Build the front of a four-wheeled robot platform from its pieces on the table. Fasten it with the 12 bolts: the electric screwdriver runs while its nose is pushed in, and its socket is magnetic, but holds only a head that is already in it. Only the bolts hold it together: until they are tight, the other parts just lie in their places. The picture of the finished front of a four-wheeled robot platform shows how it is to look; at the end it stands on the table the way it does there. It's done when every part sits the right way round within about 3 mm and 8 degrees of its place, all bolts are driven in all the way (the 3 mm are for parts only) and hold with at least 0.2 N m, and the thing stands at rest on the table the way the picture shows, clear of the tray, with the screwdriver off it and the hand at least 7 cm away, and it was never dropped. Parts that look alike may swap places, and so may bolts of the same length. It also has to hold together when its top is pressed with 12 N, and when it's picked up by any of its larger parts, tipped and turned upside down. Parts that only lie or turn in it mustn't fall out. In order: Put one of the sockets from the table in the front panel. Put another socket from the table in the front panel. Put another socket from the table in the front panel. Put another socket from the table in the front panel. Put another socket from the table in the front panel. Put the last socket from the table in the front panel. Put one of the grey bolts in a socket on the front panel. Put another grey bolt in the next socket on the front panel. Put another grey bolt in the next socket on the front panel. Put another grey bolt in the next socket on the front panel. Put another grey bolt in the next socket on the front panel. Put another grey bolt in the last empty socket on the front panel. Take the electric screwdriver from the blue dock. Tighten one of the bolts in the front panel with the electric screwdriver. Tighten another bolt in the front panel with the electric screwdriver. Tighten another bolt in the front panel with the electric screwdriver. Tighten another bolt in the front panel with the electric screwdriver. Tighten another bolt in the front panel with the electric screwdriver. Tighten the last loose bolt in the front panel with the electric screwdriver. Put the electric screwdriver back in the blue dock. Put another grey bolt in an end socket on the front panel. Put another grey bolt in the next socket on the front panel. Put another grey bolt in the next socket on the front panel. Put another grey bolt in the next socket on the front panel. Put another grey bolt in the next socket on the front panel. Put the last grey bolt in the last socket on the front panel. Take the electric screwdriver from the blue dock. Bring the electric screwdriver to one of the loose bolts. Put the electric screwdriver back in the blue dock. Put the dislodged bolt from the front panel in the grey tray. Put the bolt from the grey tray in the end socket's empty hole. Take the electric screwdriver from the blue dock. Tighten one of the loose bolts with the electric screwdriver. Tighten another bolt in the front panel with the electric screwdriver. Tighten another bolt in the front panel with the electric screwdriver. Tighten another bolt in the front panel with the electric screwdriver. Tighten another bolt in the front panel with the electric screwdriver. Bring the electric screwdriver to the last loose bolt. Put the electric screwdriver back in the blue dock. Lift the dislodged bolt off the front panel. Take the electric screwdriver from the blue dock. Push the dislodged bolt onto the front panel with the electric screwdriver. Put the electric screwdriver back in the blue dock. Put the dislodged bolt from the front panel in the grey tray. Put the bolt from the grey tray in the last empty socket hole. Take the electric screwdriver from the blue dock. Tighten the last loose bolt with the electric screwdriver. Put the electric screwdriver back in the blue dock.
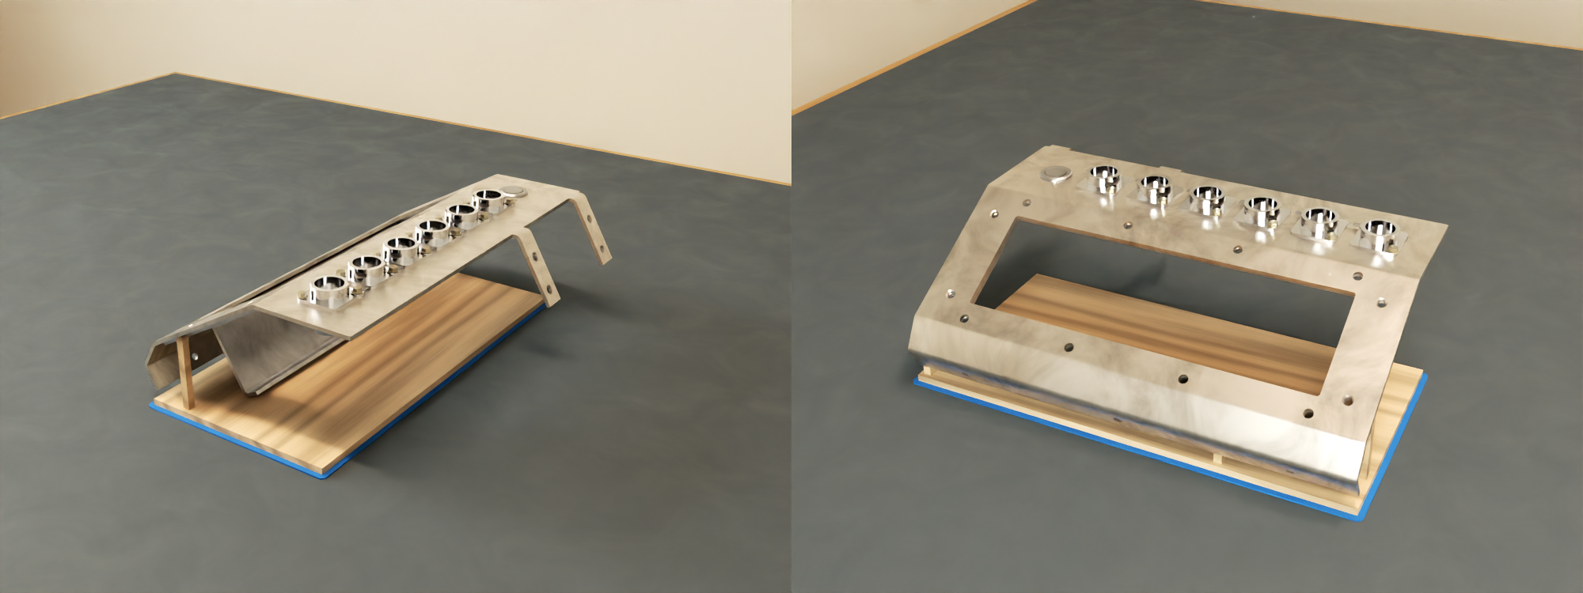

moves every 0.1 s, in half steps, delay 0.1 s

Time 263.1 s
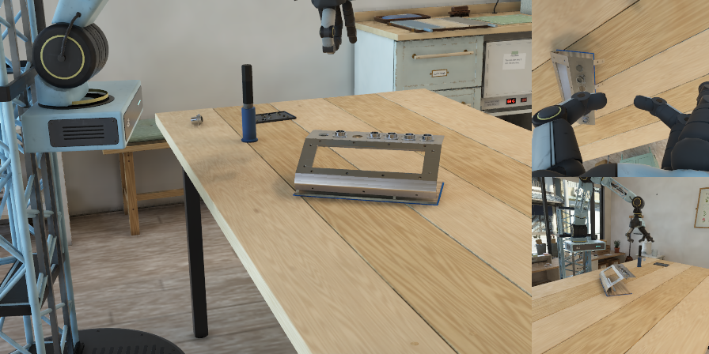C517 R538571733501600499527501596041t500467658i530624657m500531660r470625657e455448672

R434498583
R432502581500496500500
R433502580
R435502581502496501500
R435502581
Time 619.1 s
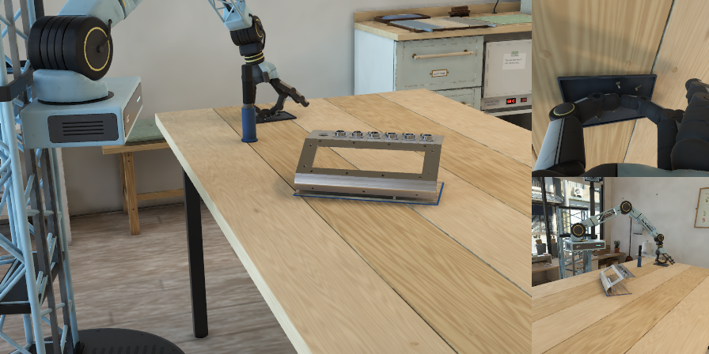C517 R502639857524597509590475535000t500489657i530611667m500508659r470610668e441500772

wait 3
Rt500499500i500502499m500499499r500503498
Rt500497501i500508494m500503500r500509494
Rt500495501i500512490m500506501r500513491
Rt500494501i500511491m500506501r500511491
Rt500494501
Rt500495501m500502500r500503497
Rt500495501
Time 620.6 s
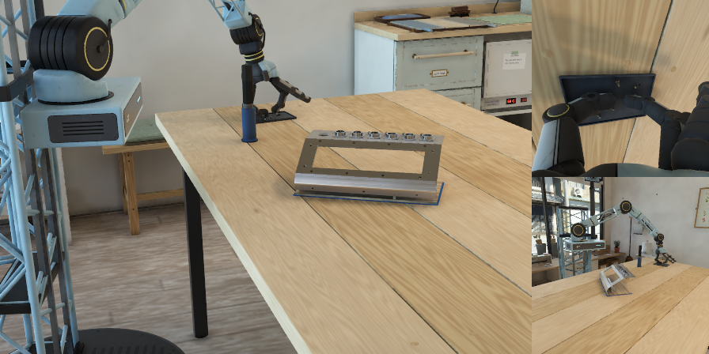C517 R502637857523597509590475535011t500480658i530624657m500515660r470620661e441499771

R510478485494500513500r500503497
R512488476494500516500r500503497
R513494472495502519500r500503497
R514498470495500519500r500507494
R514500470493500518500
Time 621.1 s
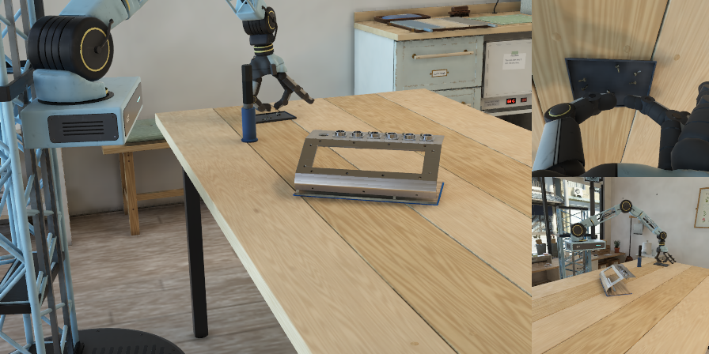C517 R504633851510599504593489535009t500482658i530624657m500515660r470617663e450498766

R515498473493500515500r500507494
R510498479495500512500
R505498488
R504498495
R501498498
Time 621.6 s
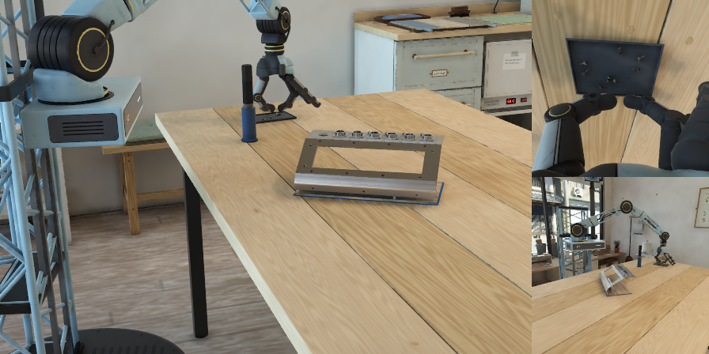C517 R506633846500600500593500536009t500482658i530624657m500515660r470625657e458500762

hold
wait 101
R497500500499496502500
R489500501499484502500
R480500502498468499500
R476500501498444499500
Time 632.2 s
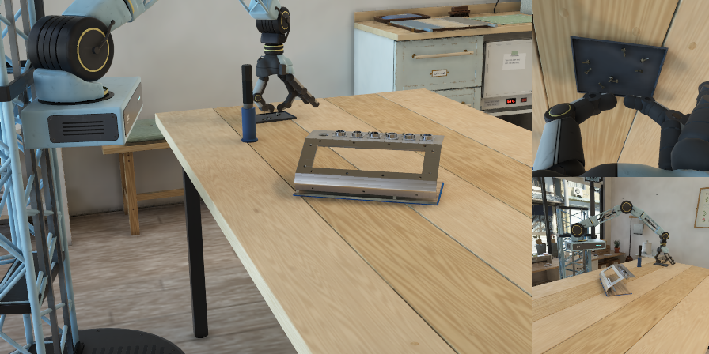C517 R505633846500600499590500543009t500482658i530624657m500515660r470625657e458501762

R479500500497424497500
R482502500497418497500
R483502502498418496500
R486502501498418496500
R486502501498418496500
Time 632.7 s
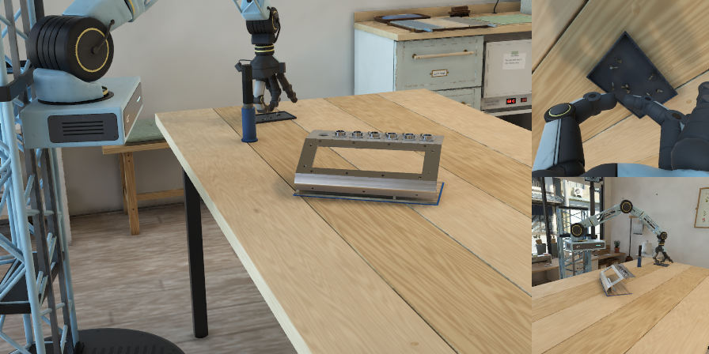C517 R500634847504600499540500592009t500482658i530624657m500515660r470625657e460499760

R486502501501418496500
R486502501501418496500
R484502500501418496500
R486502501501418496500
R484500500503418497500
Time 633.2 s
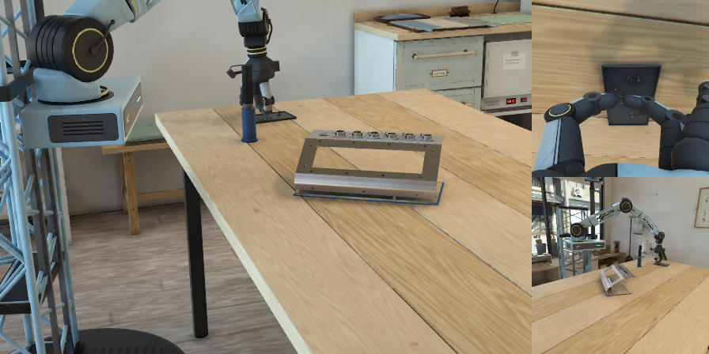C517 R496635847507600503463500593009t500482658i530624657m500515660r470625657e464497756

R483502499503418497500
R482502500504422498500
R479502500504432498500
R477502502503460500500
R476504501500484500500
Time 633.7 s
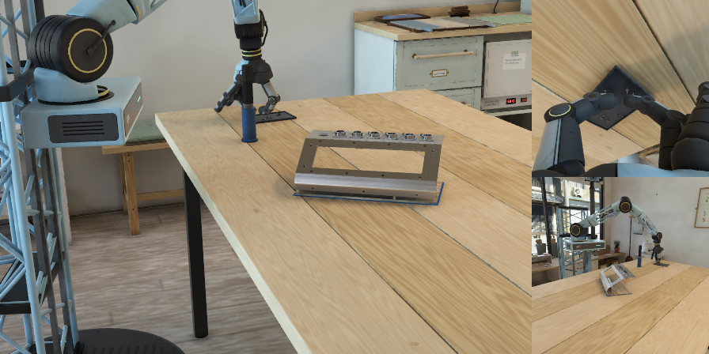C517 R491635848505599511412500547009t500482658i530624657m500515660r470625657e472497749

R485502503
hold
hold
hold
hold
hold
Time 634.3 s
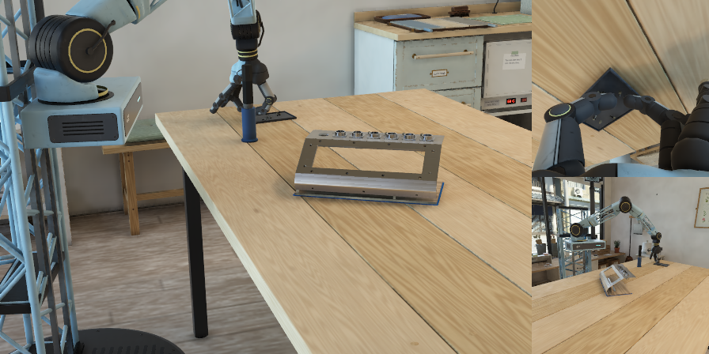C517 R489635848505599511410500544009t500482658i530624657m500515660r470625657e472497749

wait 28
R501504498m500499500
R501514498t500501499i500497503m500497499r500498502
R500518500i500495504r500496503
R500516500t500502499i500494505r500495504
R501508498i500493505
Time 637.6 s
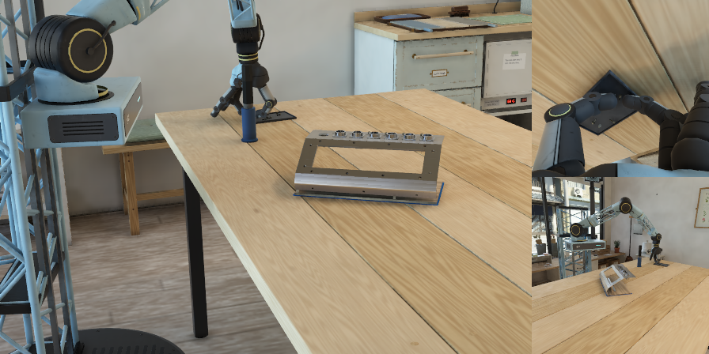C517 R489638848505599510410499544006t500483657i530621660m500513660r470622660e472499750

R501504498t500501501i500505496m500501501r500504496
R500504500r500505496
hold
Rm500501500
R500500500
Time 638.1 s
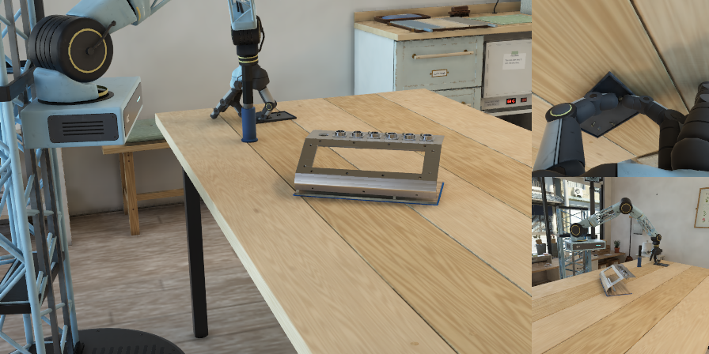C517 R489640848505599511410499544005t500484658i530624657m500513660r470625657e472500750

hold
hold
Rm500501501
hold
hold
